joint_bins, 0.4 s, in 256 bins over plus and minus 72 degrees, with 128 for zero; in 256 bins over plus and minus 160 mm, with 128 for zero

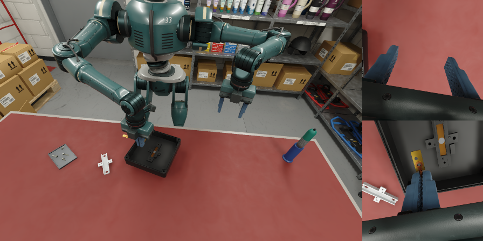R joints 84 8 -100 72 -92 78 -100, 500 3 124, 0 -1 -100, 26 96 -1, 3. L joints 96 72 -91 111 -87 94 -156, 408 345 256, 0 0 -100, 27 96 0, 70. Torso joints 416. Base. Camera 899 171 677, -70 -2 -71, -8 100 5

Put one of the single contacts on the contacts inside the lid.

125 125 127 123 127 126 127 0 128 128 128 128 128 128 128 161 128 128 128 128
